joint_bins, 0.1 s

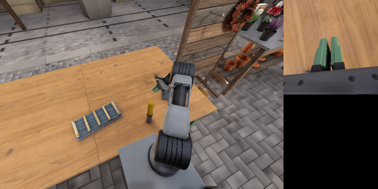R joints 37 65 75 42 73 32, 514 -187 56, 10 72 -68, 100 -8 5, 6. Torso joints 514. Base. Camera 9 138 774, 56 -23 -79, -38 -92 0

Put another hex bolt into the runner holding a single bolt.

118 117 146 130 111 126 0 128 128 128 128
